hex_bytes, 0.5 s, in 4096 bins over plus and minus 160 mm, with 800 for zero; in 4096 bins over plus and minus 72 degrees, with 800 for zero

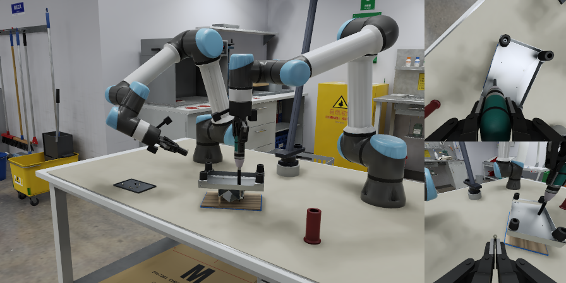R -117 347 1387, 87 48 10, 12 -2 -99, 2. L 93 285 1223, 0 100 1, -19 -1 98, 35. Camera 503, 0 22 98, 100 0 0

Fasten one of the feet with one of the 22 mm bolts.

82880A8177EE81282CFFF800800800800800800B46
